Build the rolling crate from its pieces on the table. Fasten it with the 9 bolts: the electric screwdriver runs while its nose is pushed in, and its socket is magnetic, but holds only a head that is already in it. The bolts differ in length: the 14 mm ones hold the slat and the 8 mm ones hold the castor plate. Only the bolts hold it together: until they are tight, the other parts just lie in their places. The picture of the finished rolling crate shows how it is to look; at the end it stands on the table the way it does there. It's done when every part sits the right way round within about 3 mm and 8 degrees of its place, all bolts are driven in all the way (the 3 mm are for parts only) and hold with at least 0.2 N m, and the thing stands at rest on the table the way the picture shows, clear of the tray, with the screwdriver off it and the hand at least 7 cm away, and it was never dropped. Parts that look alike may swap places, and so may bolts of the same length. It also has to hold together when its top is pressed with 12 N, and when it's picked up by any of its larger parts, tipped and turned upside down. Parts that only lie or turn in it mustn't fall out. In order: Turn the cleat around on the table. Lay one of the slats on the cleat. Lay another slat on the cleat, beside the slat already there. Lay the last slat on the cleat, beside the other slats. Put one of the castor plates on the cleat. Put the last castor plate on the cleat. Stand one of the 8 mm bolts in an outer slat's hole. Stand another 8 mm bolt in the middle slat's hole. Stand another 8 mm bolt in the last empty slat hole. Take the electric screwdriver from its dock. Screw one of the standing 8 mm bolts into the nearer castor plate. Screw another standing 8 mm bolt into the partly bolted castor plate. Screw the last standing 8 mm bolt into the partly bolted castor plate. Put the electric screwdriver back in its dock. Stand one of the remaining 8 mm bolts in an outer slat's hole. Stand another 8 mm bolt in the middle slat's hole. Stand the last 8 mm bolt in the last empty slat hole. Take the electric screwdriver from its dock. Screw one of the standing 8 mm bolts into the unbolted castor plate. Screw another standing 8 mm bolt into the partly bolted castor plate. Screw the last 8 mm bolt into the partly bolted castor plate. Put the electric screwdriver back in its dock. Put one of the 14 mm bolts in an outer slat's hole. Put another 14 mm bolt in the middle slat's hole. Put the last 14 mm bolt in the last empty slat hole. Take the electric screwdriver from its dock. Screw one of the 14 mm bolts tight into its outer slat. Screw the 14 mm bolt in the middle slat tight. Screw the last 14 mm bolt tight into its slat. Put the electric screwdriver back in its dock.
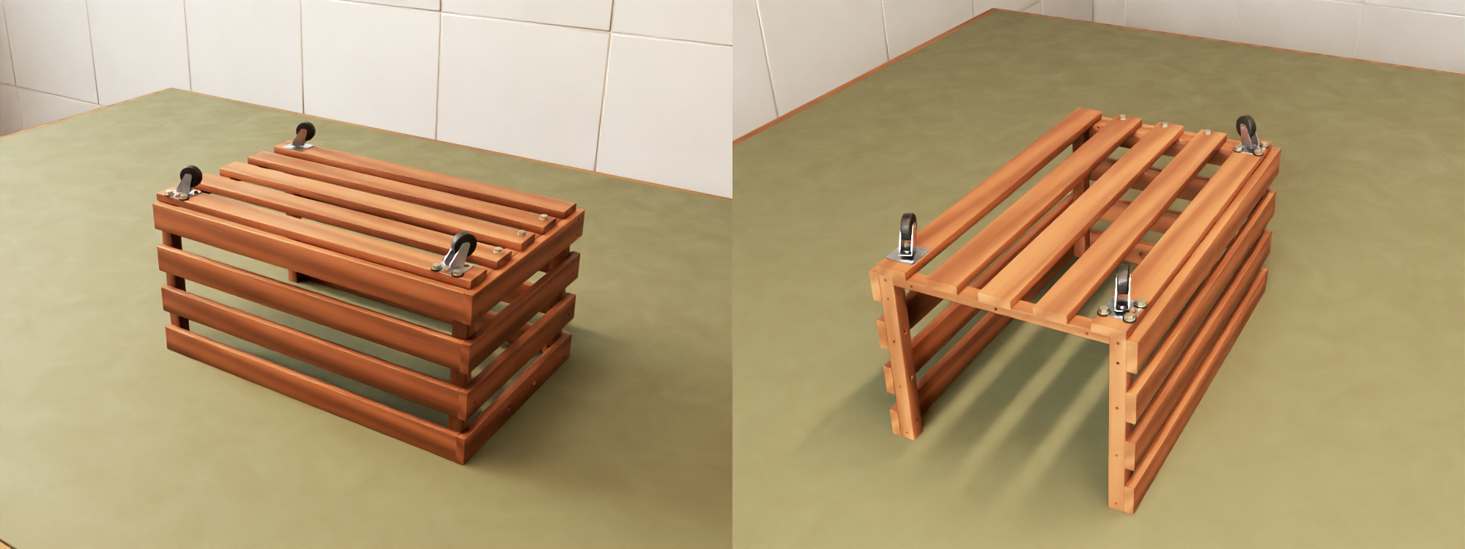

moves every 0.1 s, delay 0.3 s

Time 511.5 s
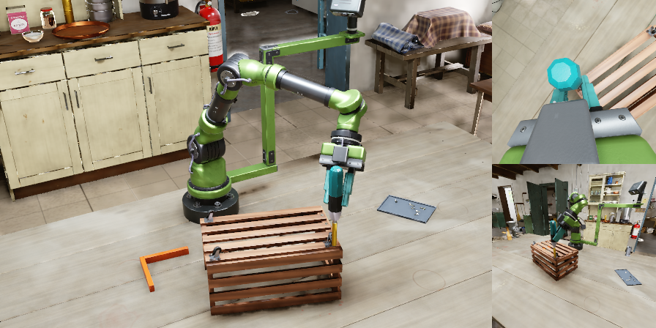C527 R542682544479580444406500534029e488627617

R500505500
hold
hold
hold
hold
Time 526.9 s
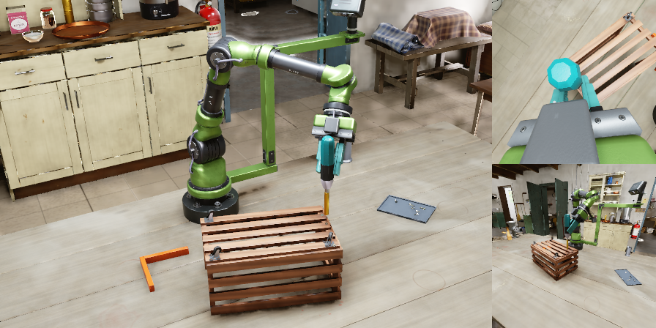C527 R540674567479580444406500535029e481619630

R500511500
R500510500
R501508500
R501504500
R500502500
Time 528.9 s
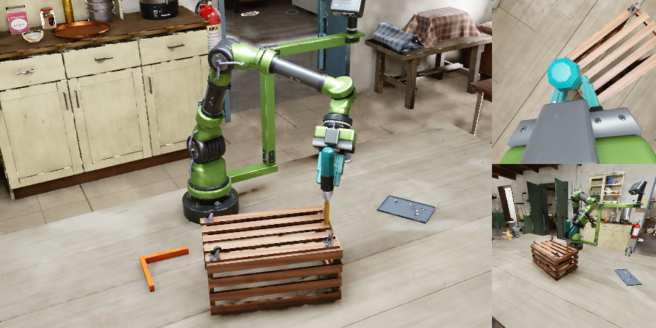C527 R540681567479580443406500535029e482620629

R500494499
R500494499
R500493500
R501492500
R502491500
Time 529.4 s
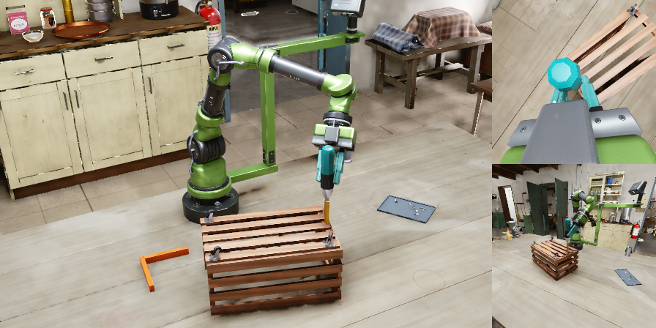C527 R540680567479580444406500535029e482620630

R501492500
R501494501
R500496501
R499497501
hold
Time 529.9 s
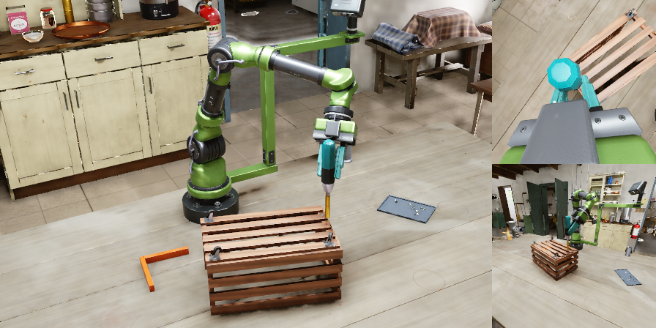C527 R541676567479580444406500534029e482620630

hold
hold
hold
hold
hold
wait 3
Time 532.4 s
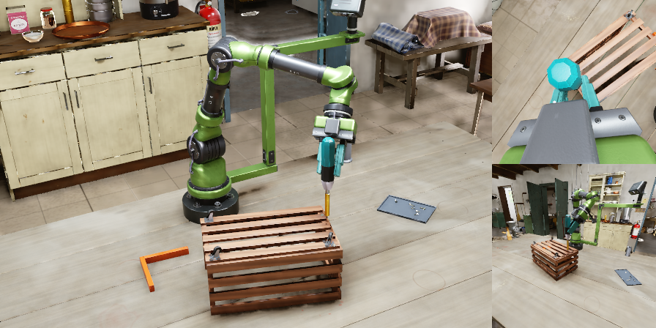C527 R541675567479580444406500535029e482619630

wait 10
R500499499
R499498497
R498496493
R498494487
R497492482
R497489477
R496488474
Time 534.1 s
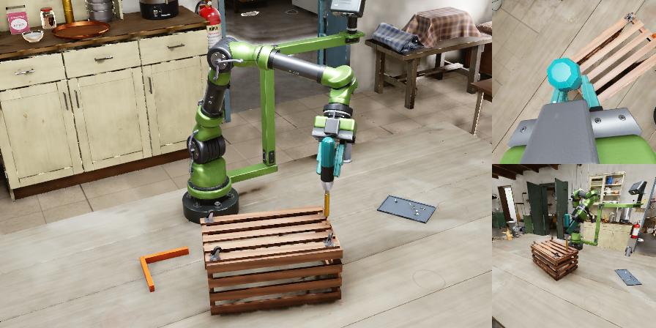C527 R540674564479580444406500535029e482620629

R496490474
R496493476
R496498476
R496504477
R498510483
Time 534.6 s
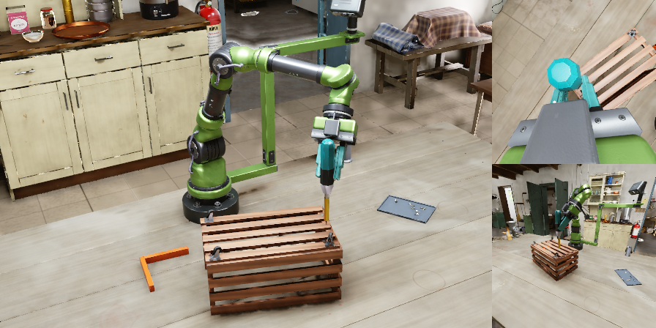C527 R538669551479580444406500535029e484622624

R500513490
R500513495
R500511498
R500508500
R501504500
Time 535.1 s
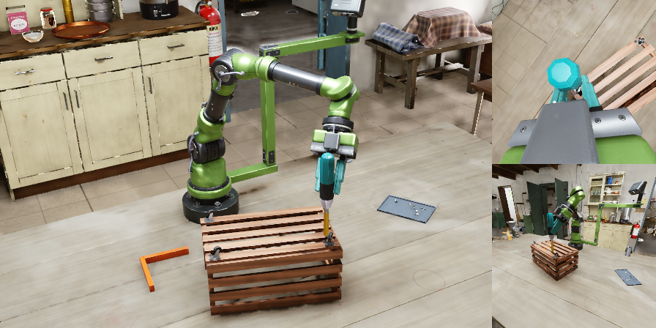C527 R537675543479580444406500535029e485624619

R500502500
hold
hold
hold
hold
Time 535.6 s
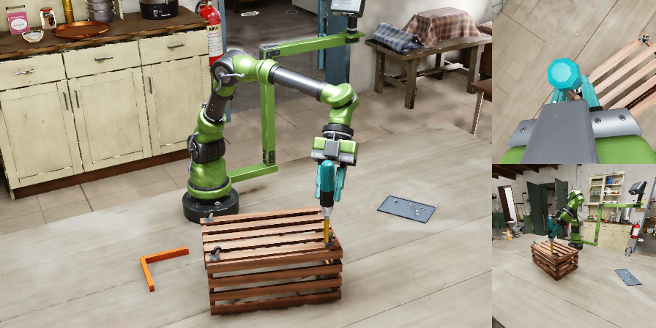C527 R537677542479580444406500535029e485625619

hold
hold
hold
hold
hold
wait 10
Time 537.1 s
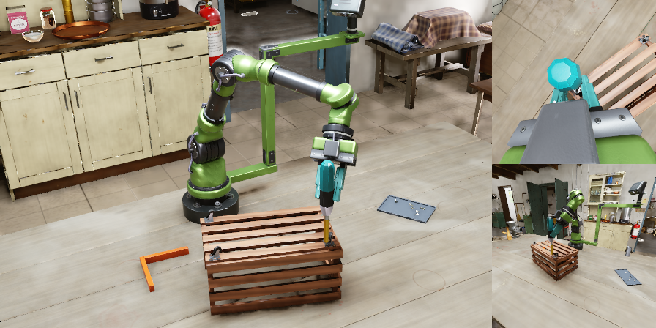C527 R537677542479580444406500535029e485625619

hold
hold
hold
hold
hold
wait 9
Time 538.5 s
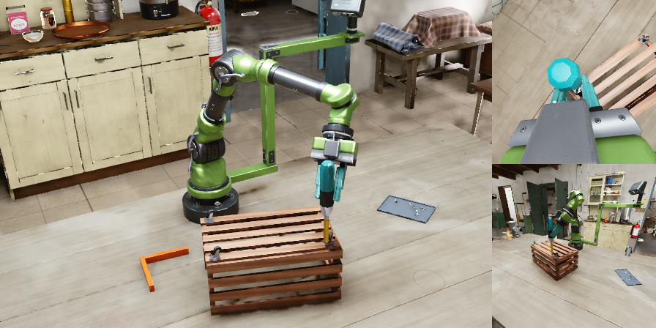C527 R537677542479580444406500535029e485625619

hold
hold
hold
hold
hold
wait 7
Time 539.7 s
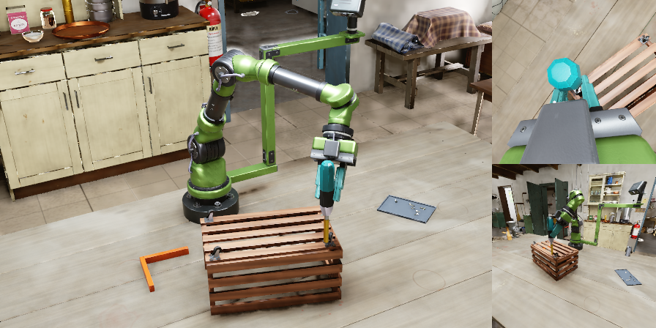C527 R537677542479580444406500535029e485625619

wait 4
R501500501
R501501502
R501502503
R501502503
R501502502
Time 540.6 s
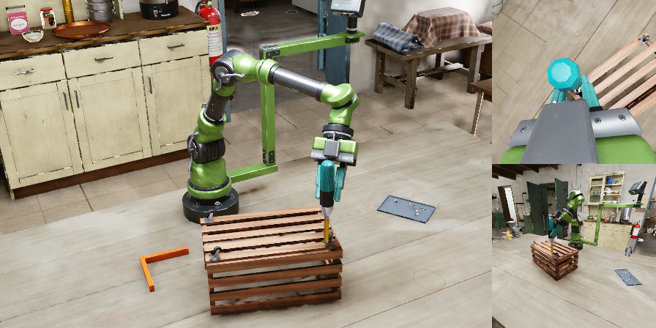C527 R537678543479580444406500535029e485625619

R501502501
R500502500
R500502500
R500502500
hold
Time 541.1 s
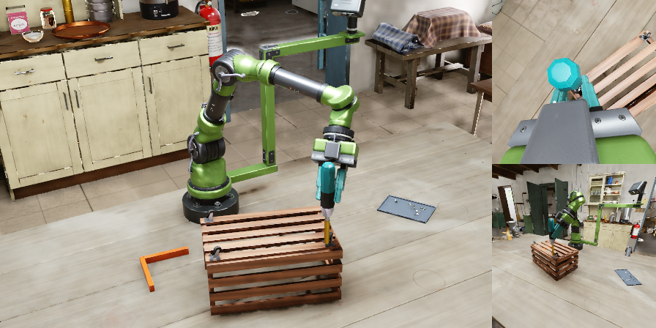C527 R538679544479580444406500534029e485625619

R500500500
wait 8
R500500500
R501501500
R501502500
R500502501
R500503500
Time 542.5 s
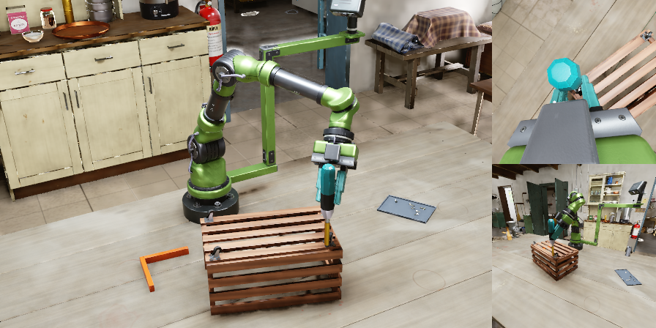C527 R538680543479580444406500535029e486625619

R500504500501500500500
R500505499
hold
R500504500
R500504500
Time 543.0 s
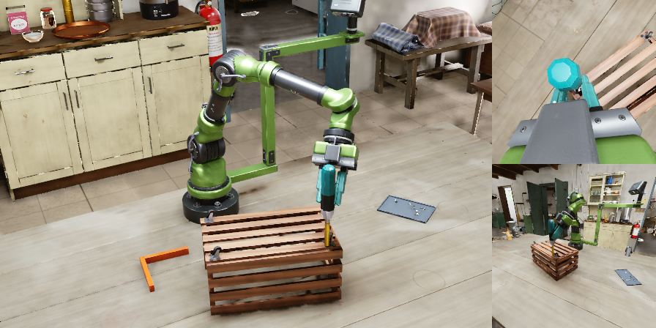C527 R538681543479580444406500534029e486625619

hold
R500504499
R500505499
hold
hold
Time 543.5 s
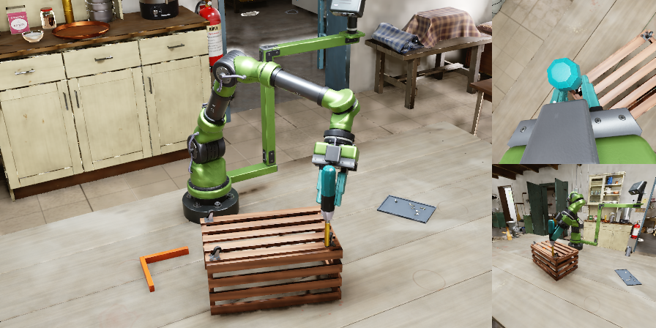C527 R538681543479580444406500534029e486625618

R499504500
hold
hold
hold
hold
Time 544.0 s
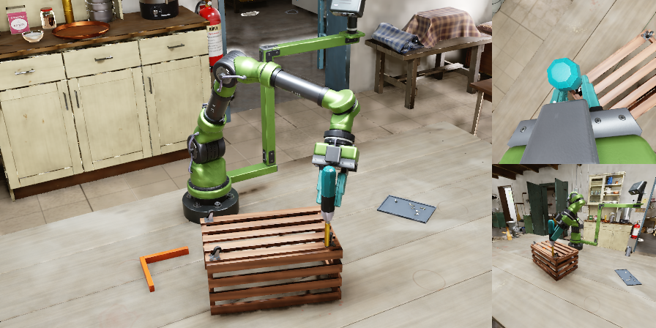C527 R538681543479580444406500534029e486625619

R500504500
R500505500
hold
hold
hold
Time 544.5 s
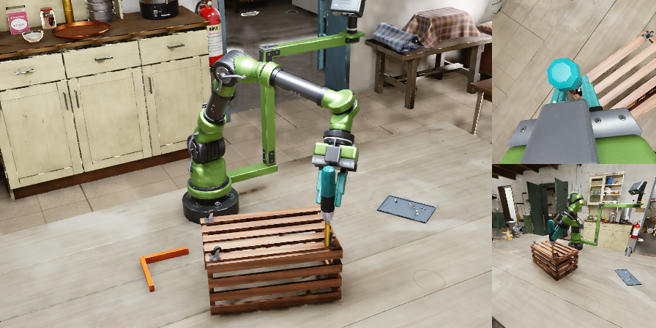C527 R538681543479580444406500534029e486625619

hold
hold
hold
R500505500
hold
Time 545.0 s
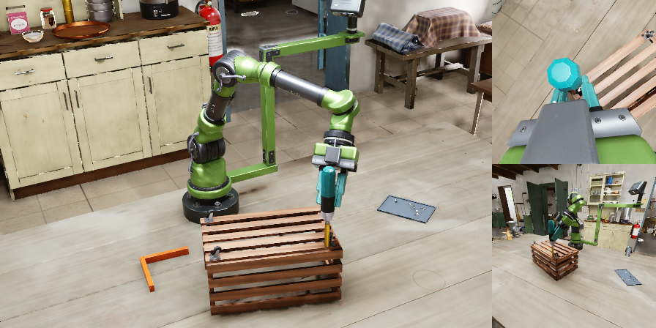C527 R538681543479580444406500534029e486625619

R500505500
hold
R500505500
hold
hold
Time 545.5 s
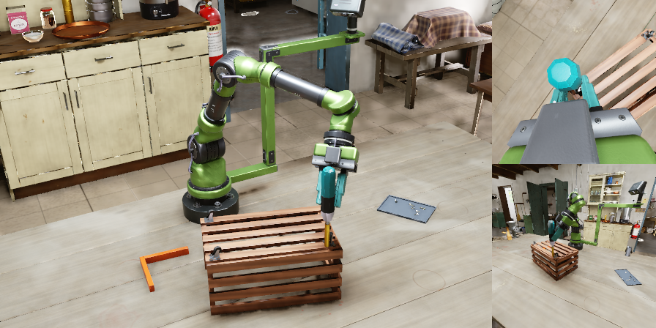C527 R538682543479580444406500534029e486625619

hold
hold
R499505499501501499500
hold
hold
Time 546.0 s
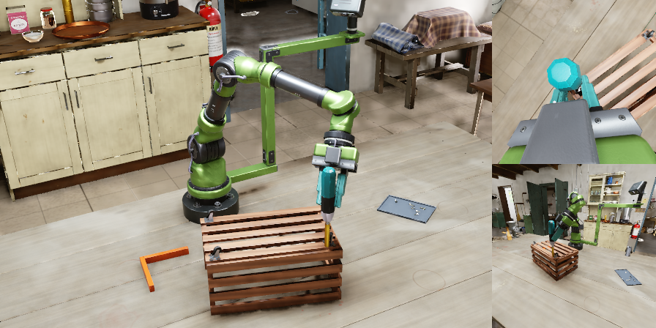C527 R538682543479580443406499534029e486625619

hold
hold
hold
hold
hold
hold
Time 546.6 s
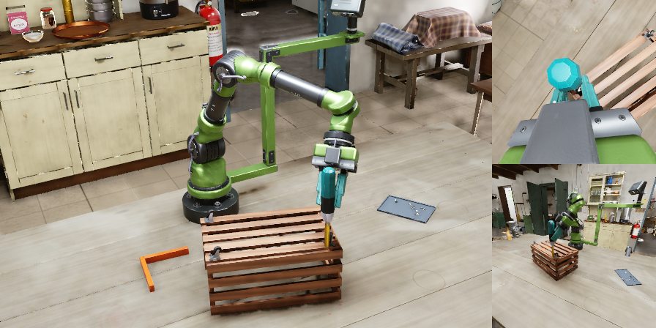C527 R538682543479580444406500535029e486625618

R500503500
R500500500500500500500
R500499500500499500500
R500498500500497500500
R500499500500497500500
R500498500
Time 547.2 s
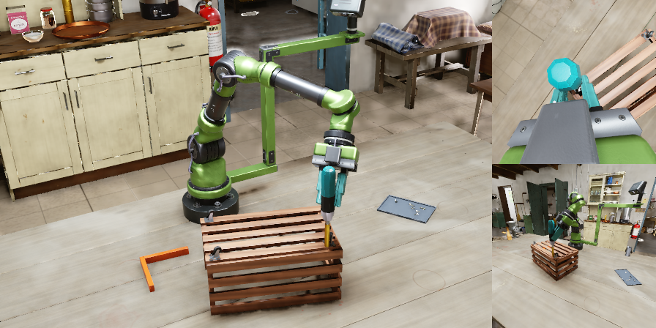C527 R538681543479580444406500534029e486625619

hold
hold
R500497501
hold
R500496500
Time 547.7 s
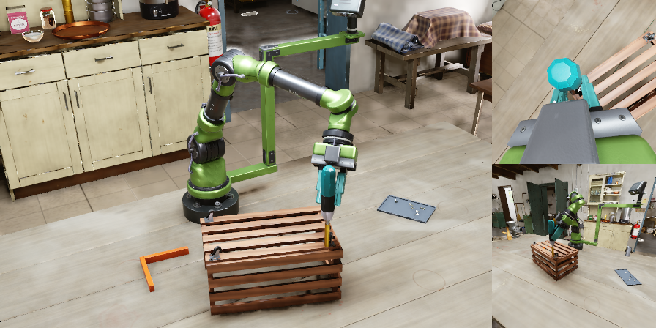C527 R538681543481580443405500532029e485624619

hold
R500497500
hold
R500498500
R500497500
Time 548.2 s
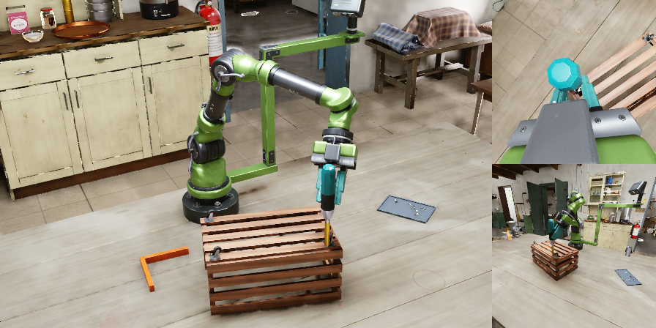C527 R538680543481580443405500532029e485624619

Re497500498
R500498500
hold
hold
hold
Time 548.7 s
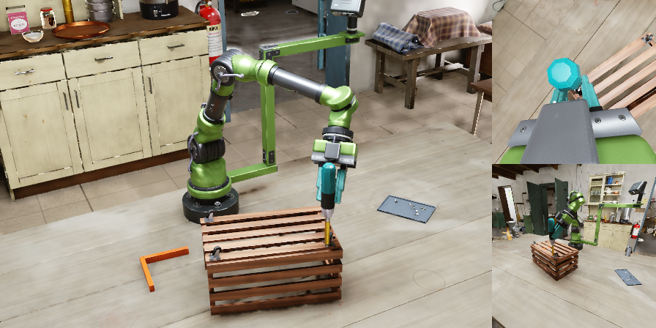C527 R538679543481580443405500532029e484624619

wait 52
R500496501
R500493501
R500489500
R500486499
R501482499
R501482503
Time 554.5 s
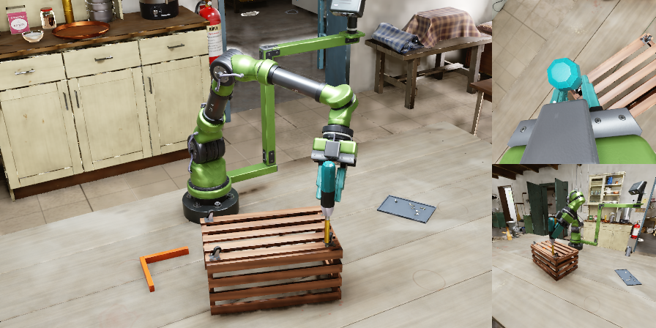C527 R538677544481580443405500532029e484624619

R501486509
R501490515
R500495523
R500501530500501500500
R500505534
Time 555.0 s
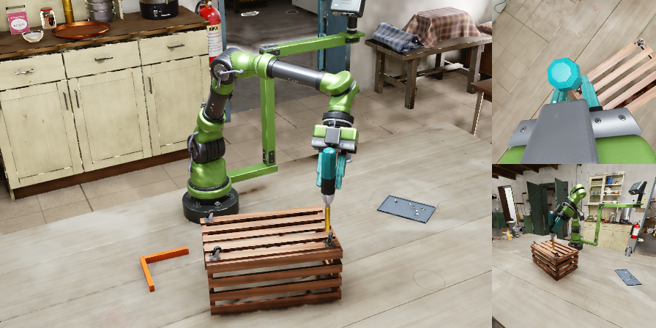C527 R538670546481580443405500532029e484623622

R501507536500502500500
R501507536
R501506535
R501505531500501500500
R501504525
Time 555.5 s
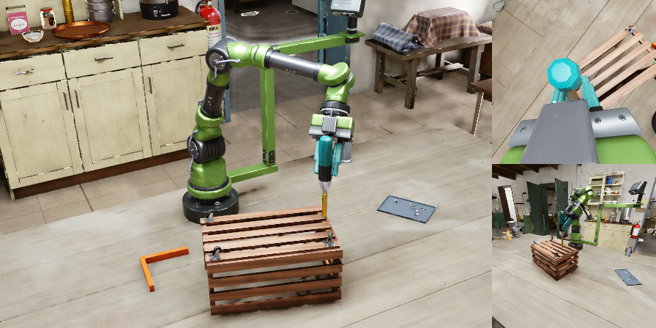C527 R538671563480580443406500533029e480619631

R501502517
R501501511
R500500505
hold
hold
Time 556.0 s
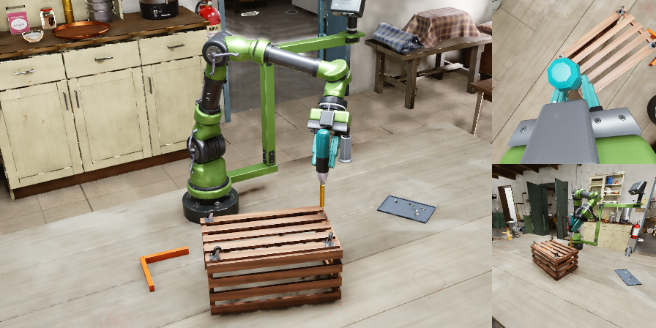C527 R539674576480580443406500534029e478617636

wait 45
R500500500
R500502500
R501505500
R501509500
R501512500
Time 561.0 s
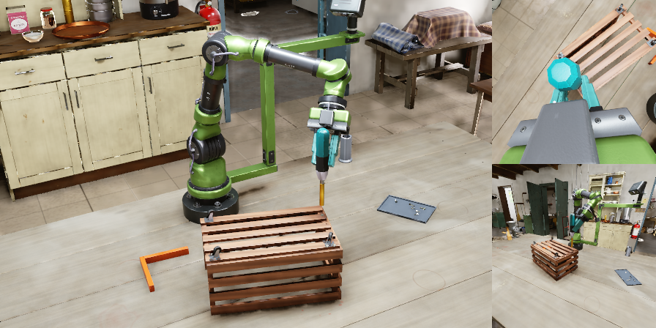C527 R538674577479580443406500534029e478617636

R501511500
R501508501
R500505501
R500503500
R500502500
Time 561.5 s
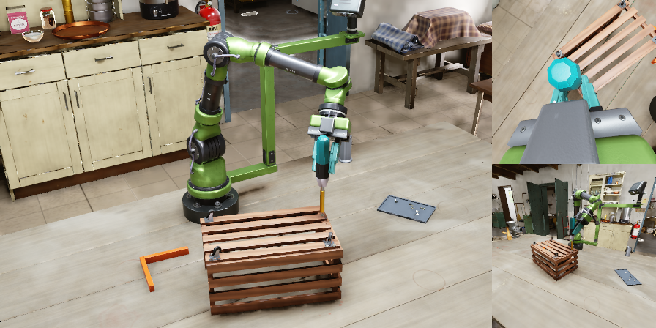C527 R539680577479580443406500534029e479618635

R500502500
R500502500
R500502500
R501502500
R501503500
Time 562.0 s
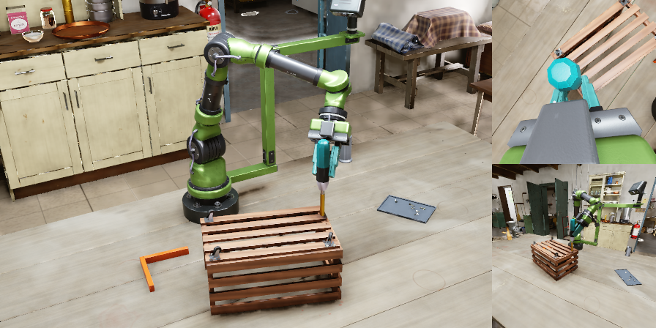C527 R539681577479580443406500534029e479618635

hold
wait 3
R500501500
R500500500
R500499500
R500497500
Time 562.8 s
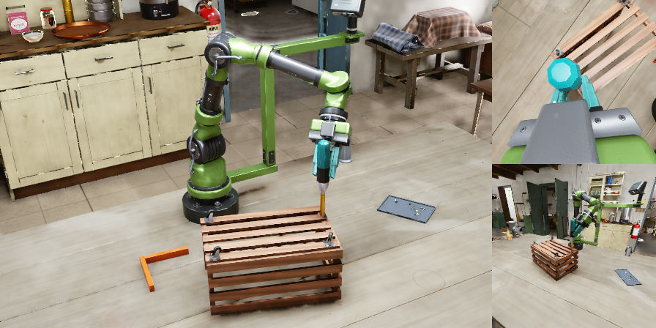C527 R539681577479580443406500534029e480618635

R500495500
R501494499
R501494499
R500494500
R500493500
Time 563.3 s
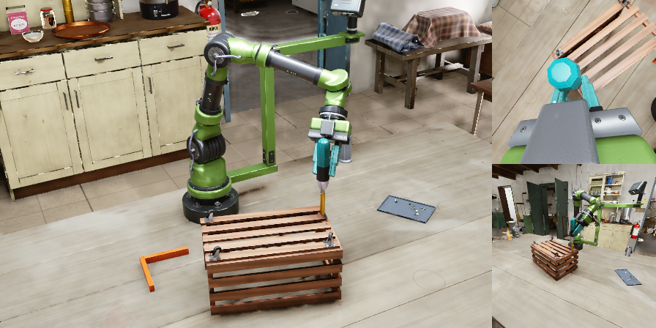C527 R539680577479580443406500534029e479618635

R500492500
R500493500
R500494500
R499495500
R499496500
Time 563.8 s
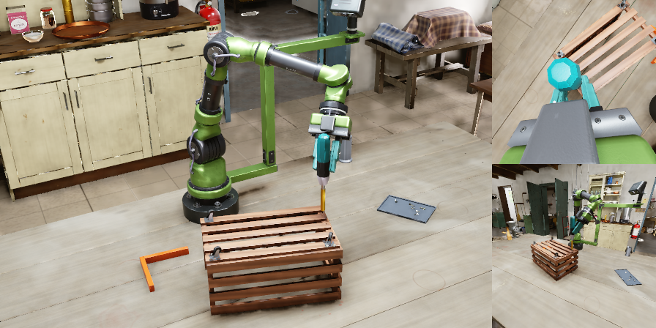C527 R539677577480580444406500534029e479618636

hold
hold
hold
hold
hold
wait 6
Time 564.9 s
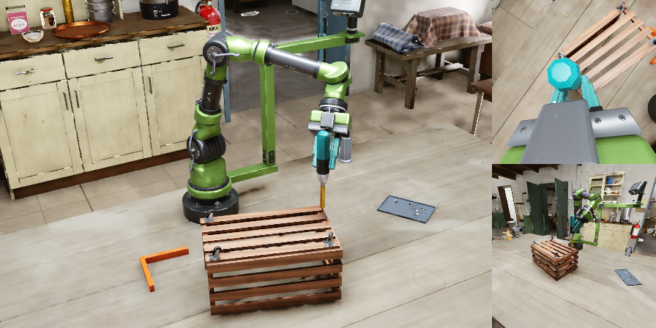C527 R539676577479580443406500534029e479618636

hold
hold
hold
hold
hold
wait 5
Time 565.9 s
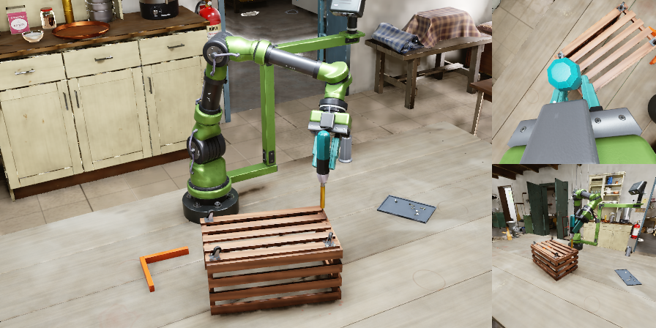C527 R539676577479580443406500534029e479618636

hold
hold
hold
hold
hold
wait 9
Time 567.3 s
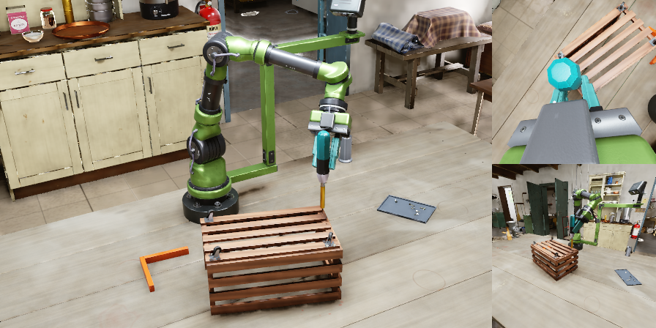C527 R539676577479580443406500534029e479618636

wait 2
R500498497
R500497493
R499495487
R499494482
R499494476
R499493473
R497493471
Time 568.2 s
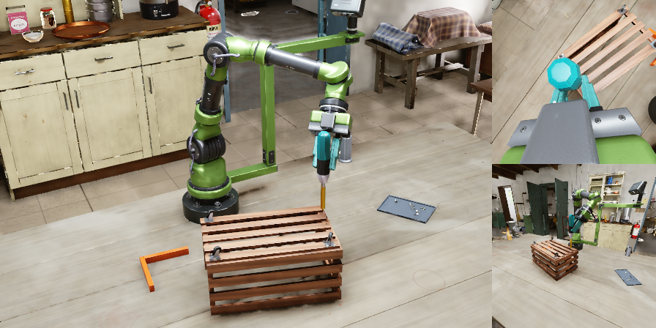C527 R539674573479580444406500534029e479618634

R496494470
R496496471
R496500473
R497505478e502506485
R499508484
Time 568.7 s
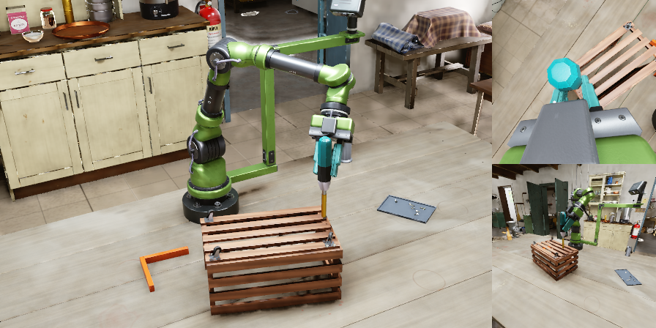C527 R538671557479580444406500534029e482620627

R499510491
R500511498
R500508500
R500504500
hold
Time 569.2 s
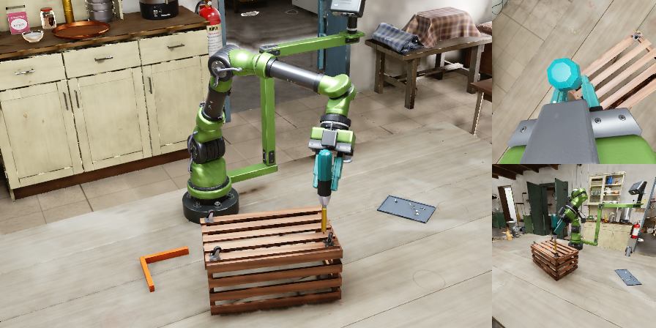C527 R536675548479580444406500534029e483622622

hold
hold
hold
hold
hold
